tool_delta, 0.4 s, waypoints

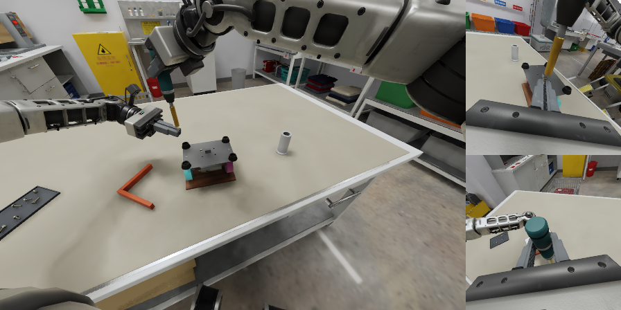R -164 90 396, -73 50 47, 54 0 84, 31. L -173 262 400, 95 24 -22, -22 0 -97, 3. Base. Head 13 42. Camera 417, 0 67 75, 100 0 0

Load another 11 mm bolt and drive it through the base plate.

R501500499500500500490 L506502499500500500497 B500500500 E500500
